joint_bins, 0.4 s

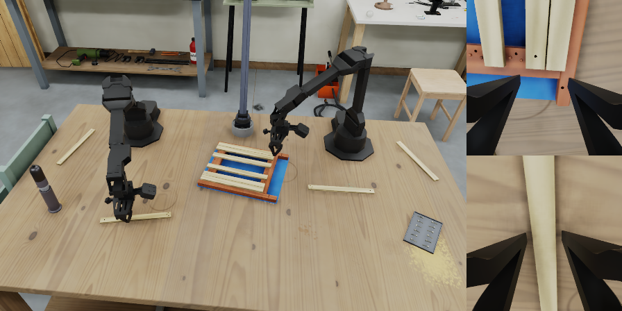R joints 13 36 77 0 67 -89, 548 -360 16, 0 0 -100, -98 -20 0, 34. L joints 67 5 116 -1 58 -34, 195 153 62, 1 -1 -100, -98 19 -1, 46. Camera 1300 84 1005, -74 -7 -66, -10 100 0

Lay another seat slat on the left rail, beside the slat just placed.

128 129 128 128 127 128 97 128 128 128 128 128 128 179
